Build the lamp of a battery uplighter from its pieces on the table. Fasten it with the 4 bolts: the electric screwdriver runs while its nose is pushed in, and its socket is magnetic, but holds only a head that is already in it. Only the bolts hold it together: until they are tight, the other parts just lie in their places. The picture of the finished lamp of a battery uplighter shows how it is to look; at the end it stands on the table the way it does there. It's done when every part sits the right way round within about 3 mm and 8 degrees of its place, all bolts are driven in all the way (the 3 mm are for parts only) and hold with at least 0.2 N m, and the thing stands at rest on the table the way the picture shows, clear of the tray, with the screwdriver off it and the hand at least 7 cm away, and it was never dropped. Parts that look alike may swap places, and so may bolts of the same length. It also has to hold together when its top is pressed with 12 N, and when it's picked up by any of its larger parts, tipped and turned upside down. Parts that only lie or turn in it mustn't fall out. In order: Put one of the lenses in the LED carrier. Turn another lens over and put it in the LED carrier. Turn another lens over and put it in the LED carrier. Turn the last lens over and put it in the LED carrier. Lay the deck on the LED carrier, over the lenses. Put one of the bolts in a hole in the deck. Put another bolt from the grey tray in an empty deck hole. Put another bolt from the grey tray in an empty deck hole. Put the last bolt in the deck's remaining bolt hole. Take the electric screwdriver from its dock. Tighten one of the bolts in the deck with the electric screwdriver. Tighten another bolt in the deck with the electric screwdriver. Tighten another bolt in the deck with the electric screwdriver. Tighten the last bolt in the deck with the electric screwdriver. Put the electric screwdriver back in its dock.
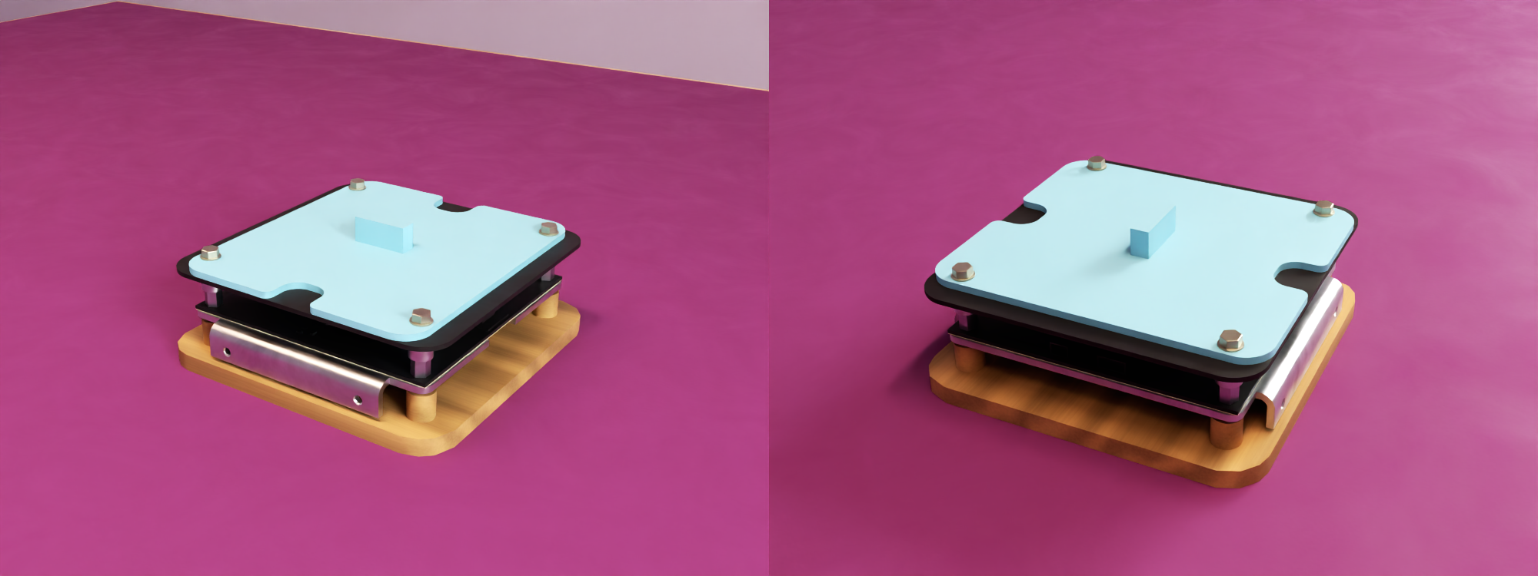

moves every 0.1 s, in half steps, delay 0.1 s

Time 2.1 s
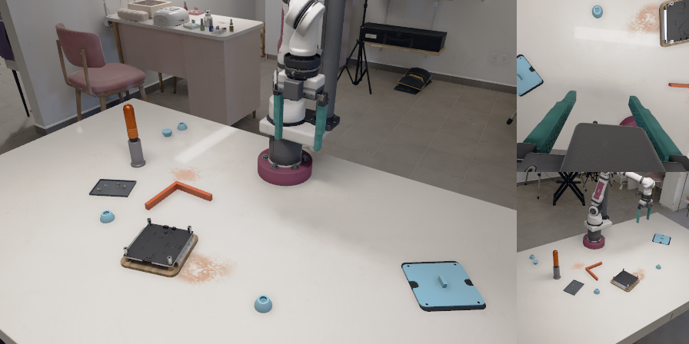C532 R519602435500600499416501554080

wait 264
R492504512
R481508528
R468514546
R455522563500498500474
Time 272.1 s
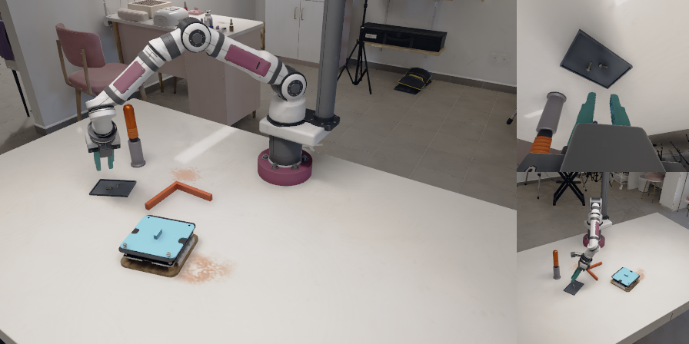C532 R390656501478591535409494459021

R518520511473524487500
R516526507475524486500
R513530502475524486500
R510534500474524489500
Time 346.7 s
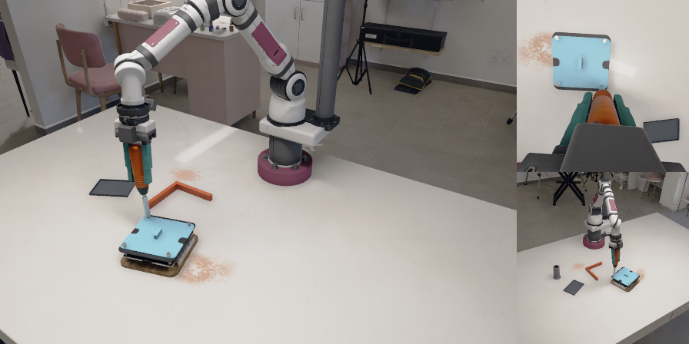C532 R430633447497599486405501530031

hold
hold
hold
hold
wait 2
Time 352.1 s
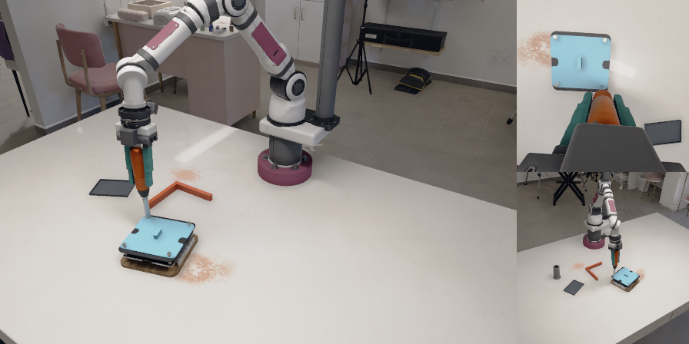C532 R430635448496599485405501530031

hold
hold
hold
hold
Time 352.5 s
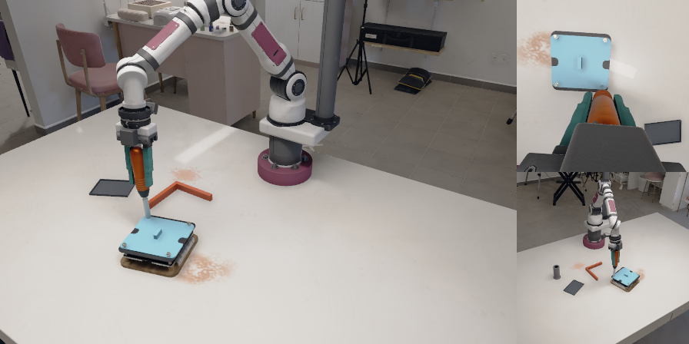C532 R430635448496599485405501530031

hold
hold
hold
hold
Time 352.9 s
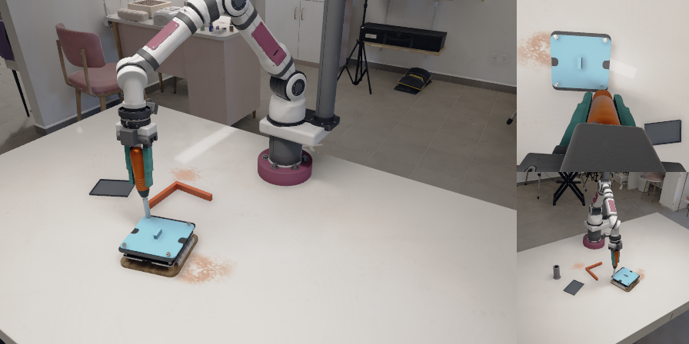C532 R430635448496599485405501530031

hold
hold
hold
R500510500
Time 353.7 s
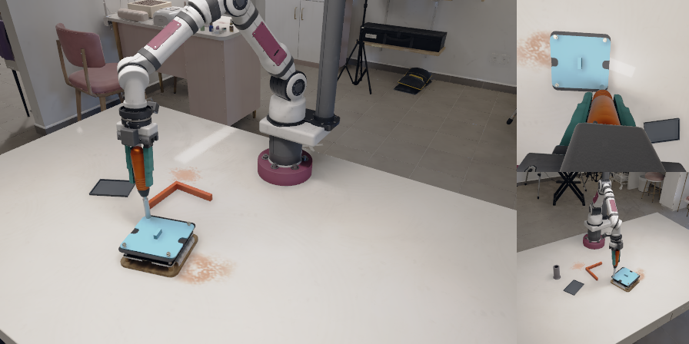C532 R430635447494599488405498531031

R516504485514500512500
R517504483517500513500
R519506482517498515500
R521508480517498517500
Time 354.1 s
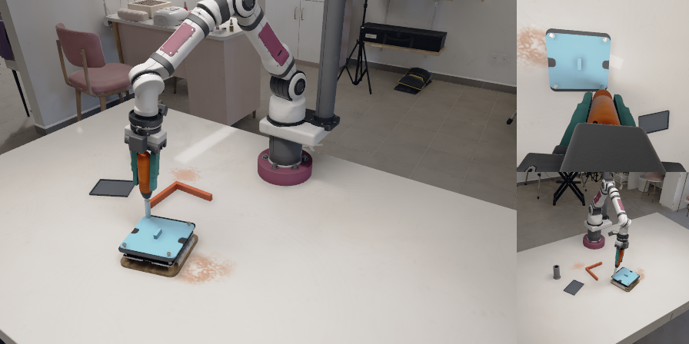C532 R433635444483599500406484530031

R521508480517500517500
R519508480515500516500
R517508483512500512500
R514506487510498508500
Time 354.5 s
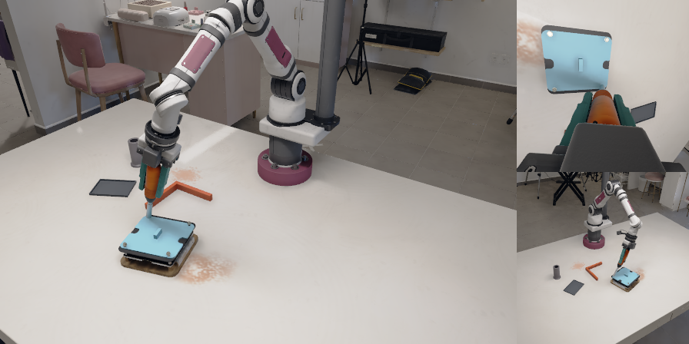C532 R437636440469594514410466526031

R510504490505498505500
R507498495503500504500
R504490497
R502486498
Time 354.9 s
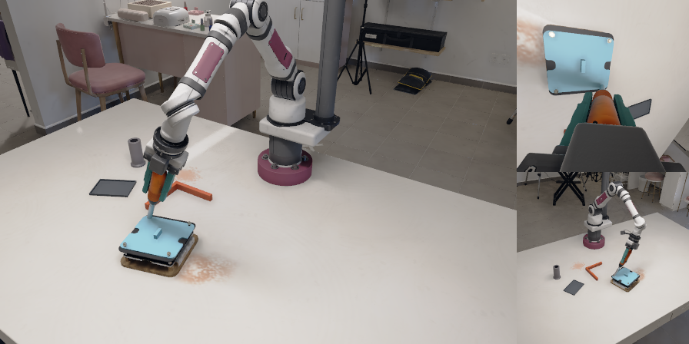C532 R439637439464592518411461524031

hold
hold
R500498500502500502500
hold
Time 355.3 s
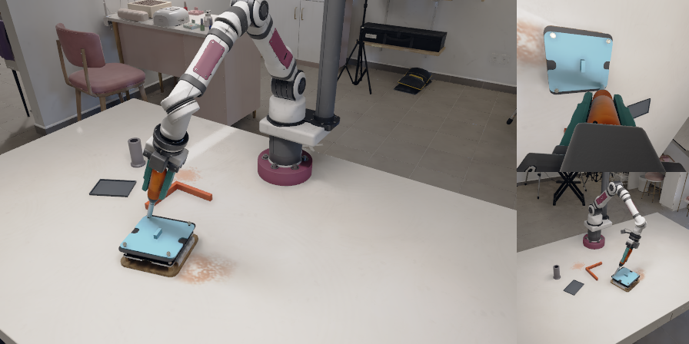C532 R439635438464592518411461524031

hold
hold
hold
hold
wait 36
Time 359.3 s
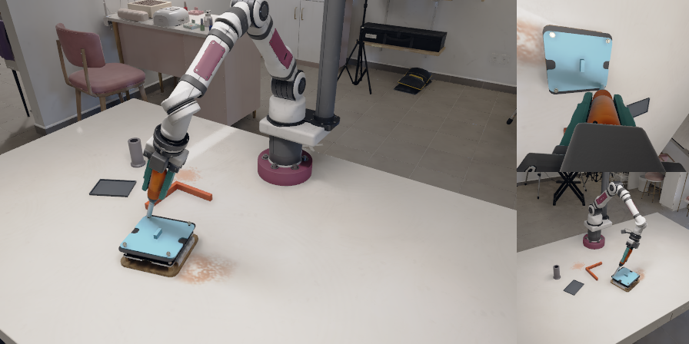C532 R439635438464591519411460524031

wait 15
R500492500500500498500
R500478498497500496500
R502468489493500493500
R510462476488498488500
R515464461483498483500
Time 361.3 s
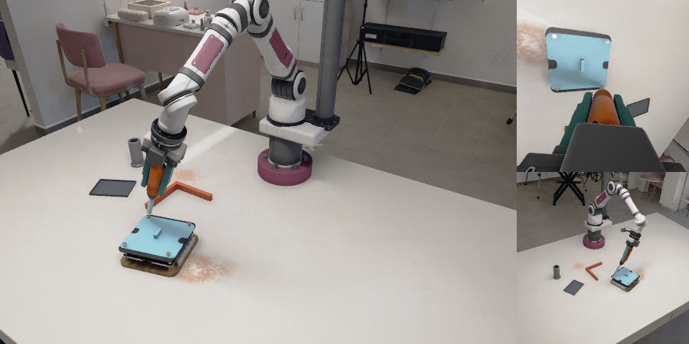C532 R439632437467593516410463525031

R519474448478498478500
R520486442478496478500
R523494437478496478500
R523500437476496478500
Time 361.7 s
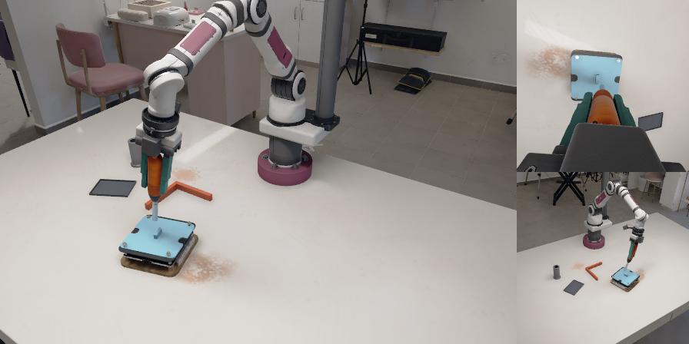C532 R443626427481598502406481527031

R522504441478498480500
R516506452483498485500
R509510472
R504512487495500497500
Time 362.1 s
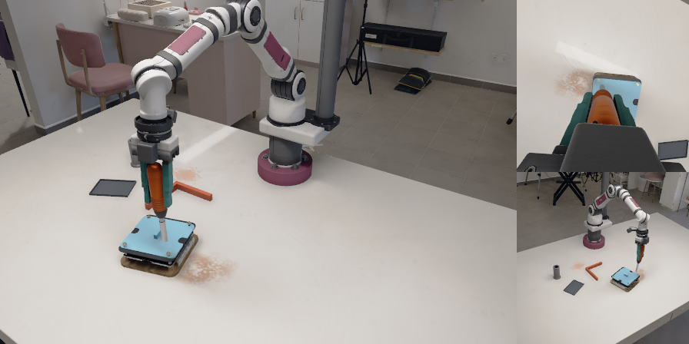C532 R448626415495599488403499526031

hold
hold
R500498500
hold
hold
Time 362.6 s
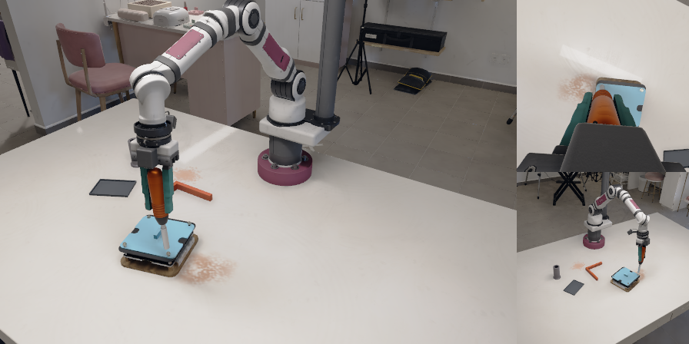C532 R448628413497599486403501526031

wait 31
R500500500
R500506502
R501514504
R500516502
R502514500
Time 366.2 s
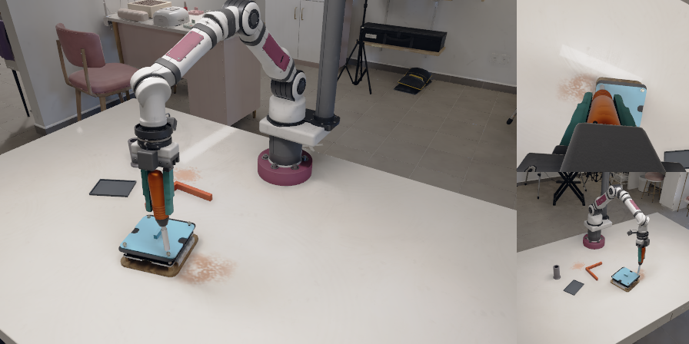C532 R448630414497599486403501526031

R502510500
R500506500
R500508500
R500510500
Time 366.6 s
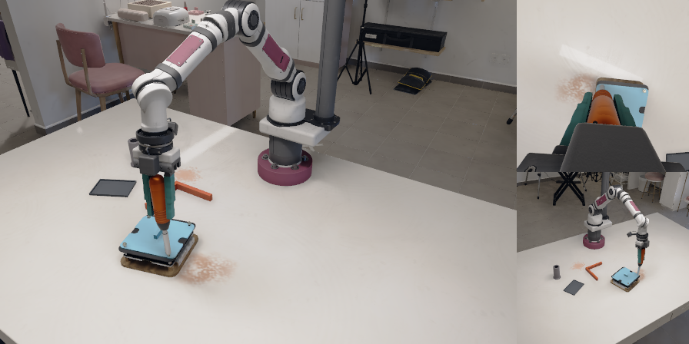C532 R449632414497599486403501526031

hold
hold
R498500502
R500498502
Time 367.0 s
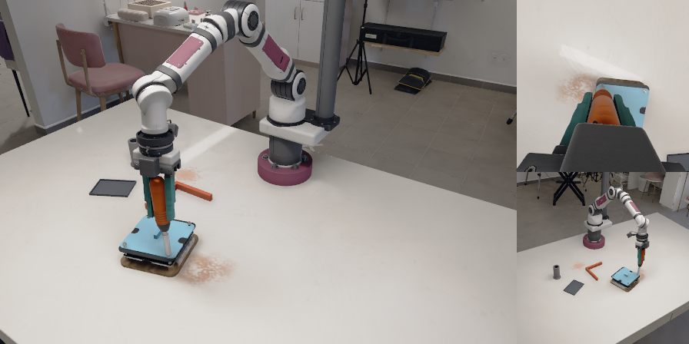C532 R449633414497599486404501526031

R500498500
hold
hold
hold
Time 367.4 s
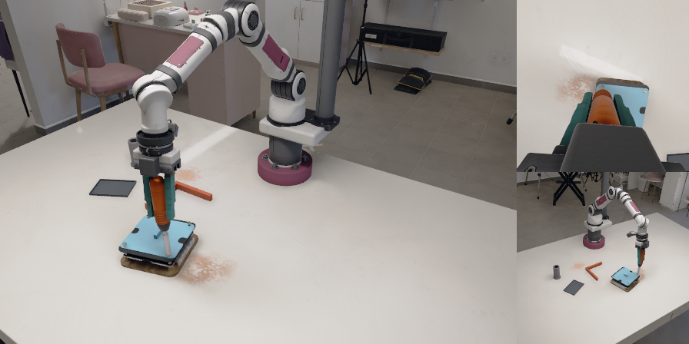C532 R449633414497599486403501526031

hold
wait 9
R500500500
R502502500
R502504500
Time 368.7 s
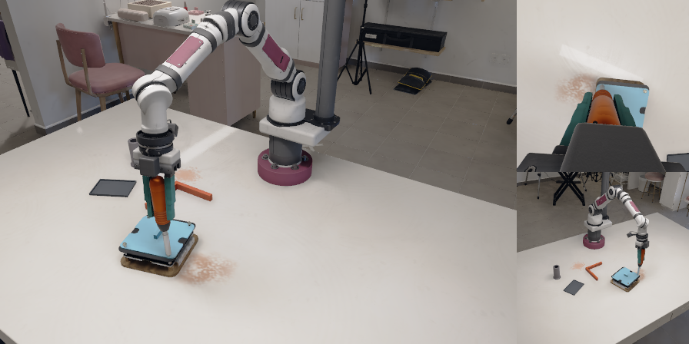C532 R449633414497599486403501526031

R500506500
R500508500
R500510500
hold
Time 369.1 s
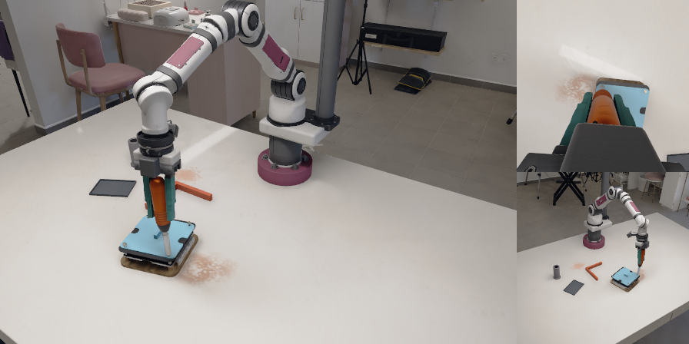C532 R449633414497599486403501526031

hold
R502508500
R500510502
R500510502
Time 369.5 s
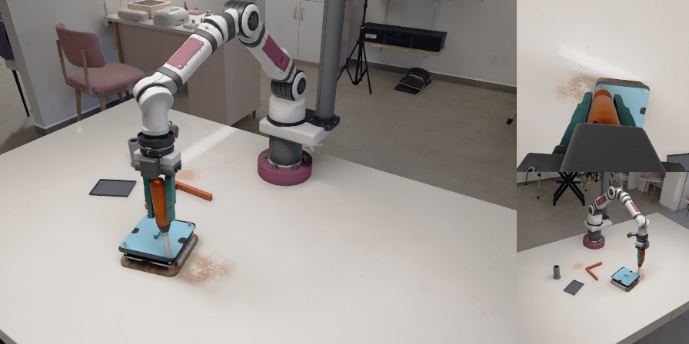C532 R449634414496599486403500526031

R500510500
hold
R500510500
R500512502
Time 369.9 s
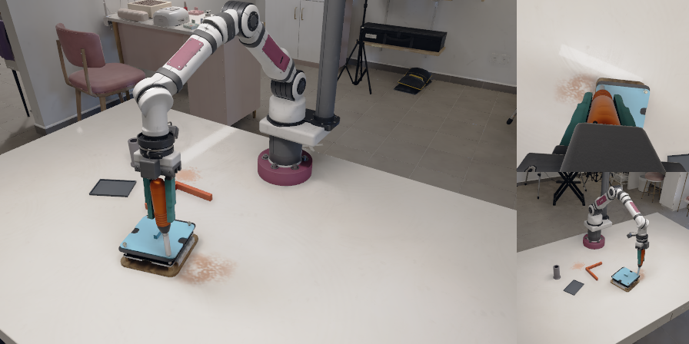C532 R449634414497599486403500526031

hold
R500512500
R500512500
R500514500
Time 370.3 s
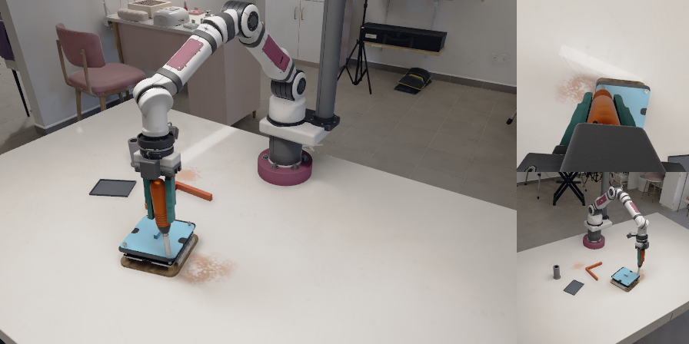C532 R449634414497599486403501526031

hold
hold
R502514500
R500516500
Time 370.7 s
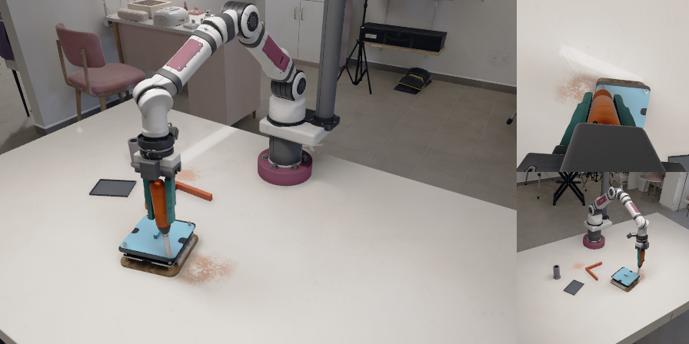C532 R449635414497599486403500526031

hold
hold
hold
hold
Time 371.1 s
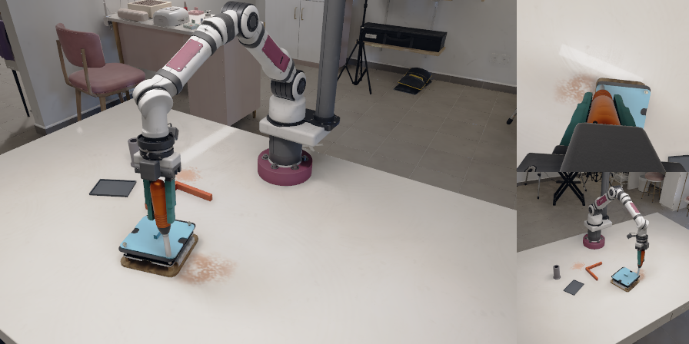C532 R449635414497599486403501526031

hold
R500514500
hold
hold
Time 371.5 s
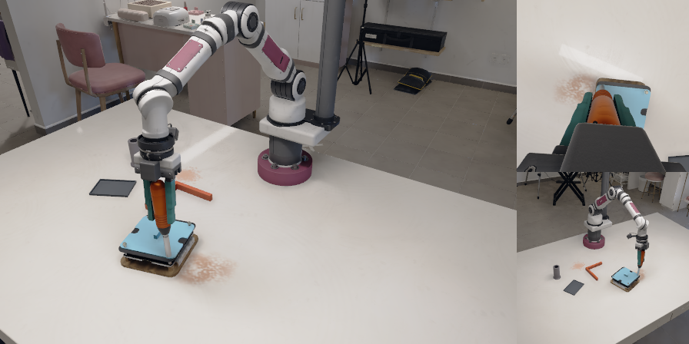C532 R449635414497599486403501526031

hold
hold
hold
hold
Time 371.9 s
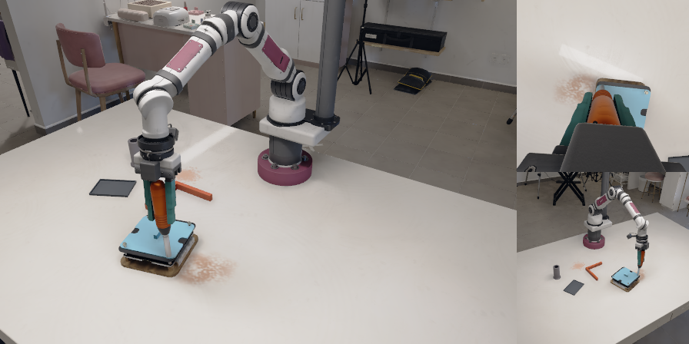C532 R449635414497599486403501526031

hold
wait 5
R500512502
R500508502
R498502502
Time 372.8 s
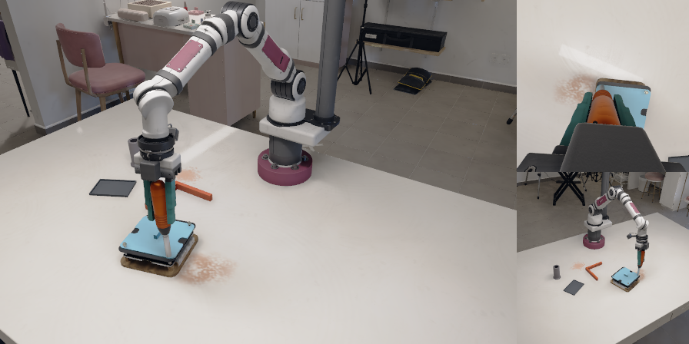C532 R449635414497599486403501526031

R495498505497500496500
R492498510495500493500
R488500514490500492500
R485504517488502488500
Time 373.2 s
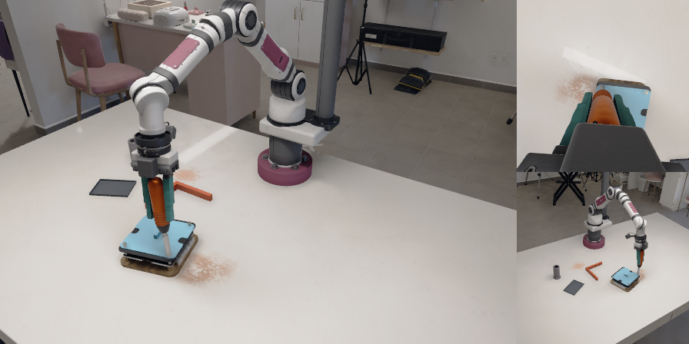C532 R448634415500598482403505526031

R481504520487502484500
R480506524485500484500
R480506526483500485500
R480506524485500484500
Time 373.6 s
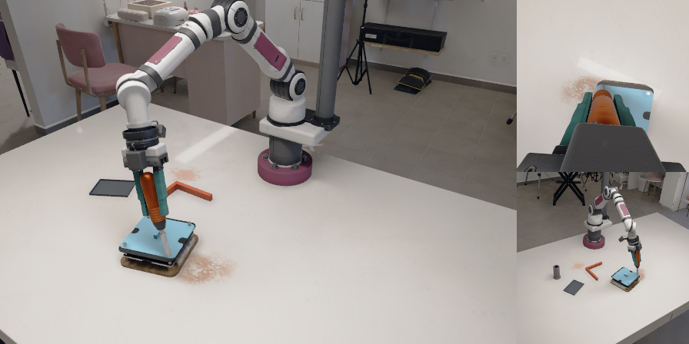C532 R445634418512594469405520524031

R482506522487500484500
R483506519490500488500
R488504514492500491500
R492502510495500495500
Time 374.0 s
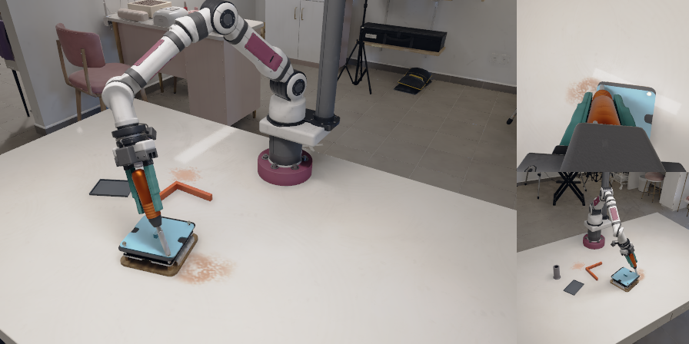C532 R441635422524587457409535520031

R497494505497500496500
R498486502
R498488502500500498500
hold
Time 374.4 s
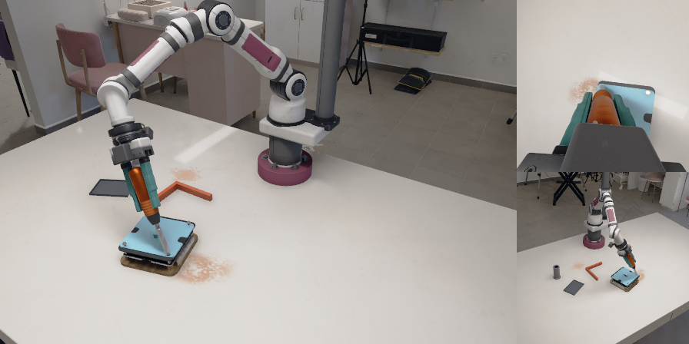C532 R440634424527585455410539520031

hold
hold
hold
hold
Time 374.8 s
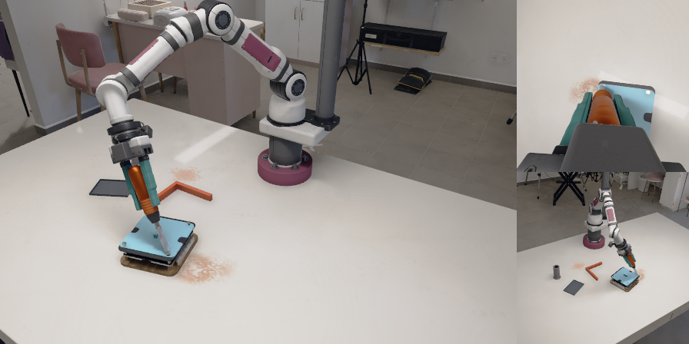C532 R440634424527585455410539519031

hold
hold
hold
hold
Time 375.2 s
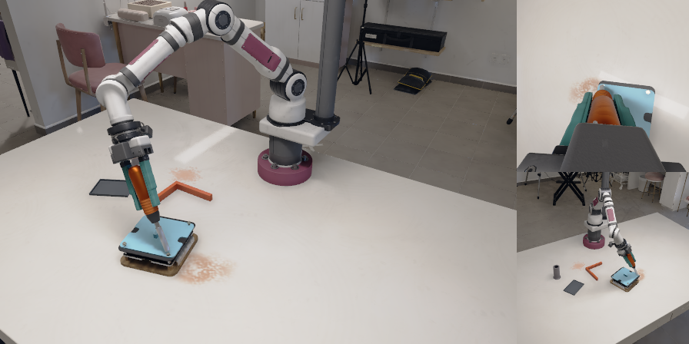C532 R440634424527585455410539519031

hold
hold
hold
hold
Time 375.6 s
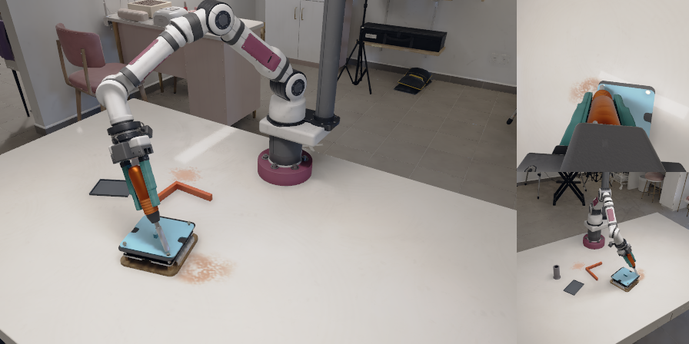C532 R440634424527585455410539519031

hold
hold
hold
hold
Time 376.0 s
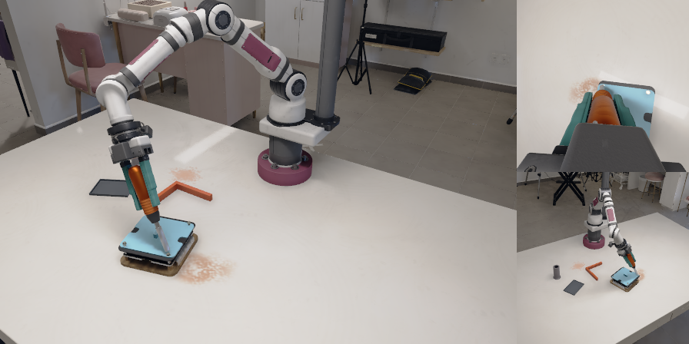C532 R440634424527585455410539519031

hold
hold
hold
hold
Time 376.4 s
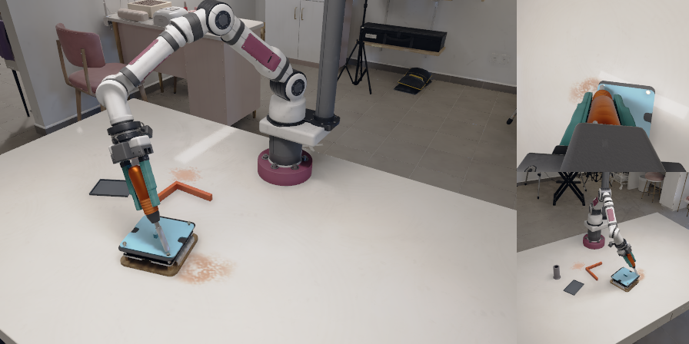C532 R440634424527585455410539519031

hold
hold
hold
hold
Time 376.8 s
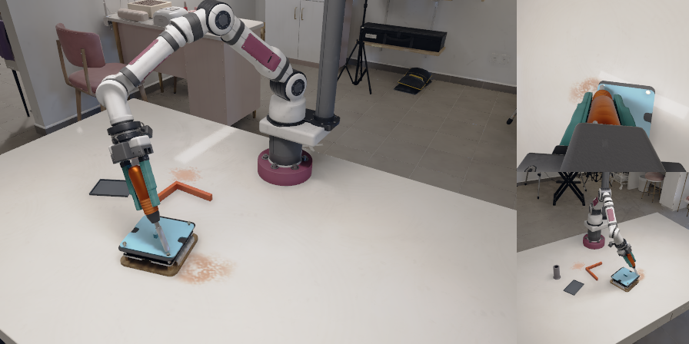C532 R440634424527585455410539519031

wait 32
R500498500
R500486500500500502500
R502472502503500504500
R508464511510498508500
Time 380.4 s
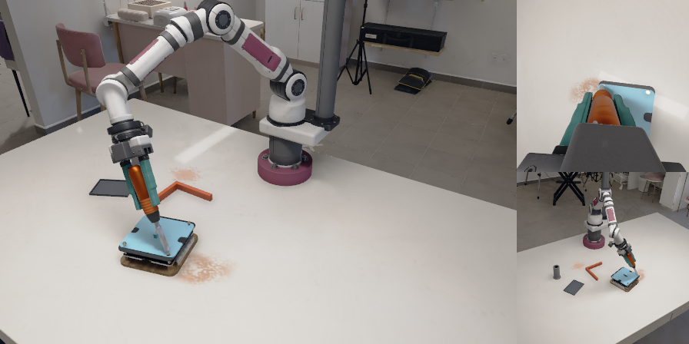C532 R440633424527585455410539520031

R518460519517498515500
R527468528520496521500
R535478536522496522500
R542488541524496520500
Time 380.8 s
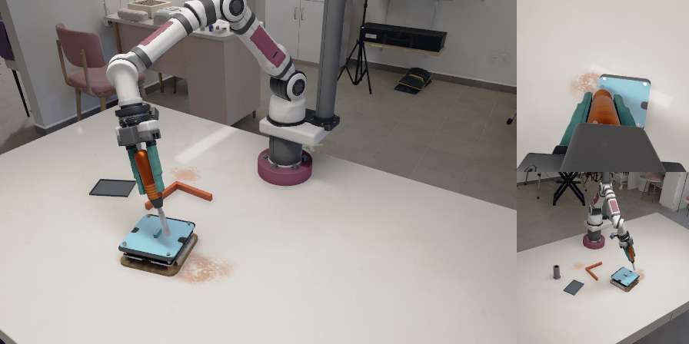C532 R443626427517592464406526522031

R542496541524496520500
R540500540522496520500
R537504536520496519500
R529510525514498510500
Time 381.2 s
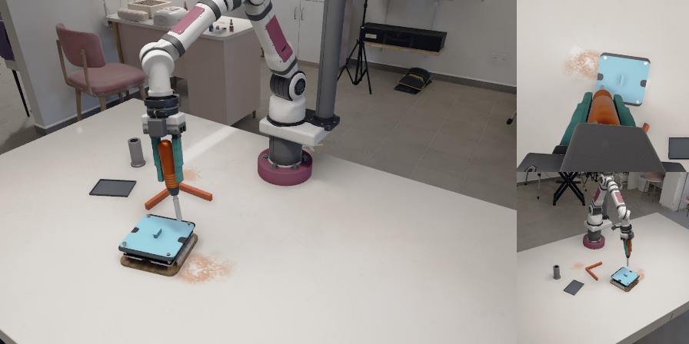C532 R452625436502598480403507522031

R519516515507500503500
R509512506
R502504502
hold
